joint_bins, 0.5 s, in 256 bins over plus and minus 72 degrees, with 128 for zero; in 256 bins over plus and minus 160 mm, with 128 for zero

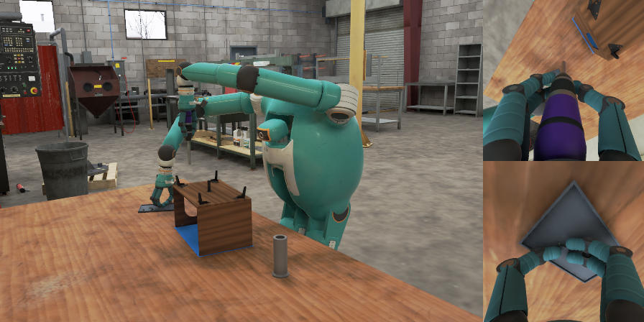R joints 69 70 -90 93 -104 55 -158, 464 -369 762, 12 -6 -99, 92 38 8, 6, tips 0 -12 129, 12 11 130, -12 11 131. L joints 120 3 -73 52 -74 93 115, 407 -203 1091, 1 -4 -100, 77 64 -1, 21, tips 0 19 144, 12 -19 146, -12 -17 146. Torso joints 484. Base. Camera 1099 1338 1319, -51 -84 -20, -85 52 -3

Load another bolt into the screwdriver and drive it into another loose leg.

128 128 128 128 128 128 128 0 128 132 125 128 126 127 128 124 126 128 128 128 129 128 128 128 12 128 128 128 128 128 128 128 128 128 128 128 128 128
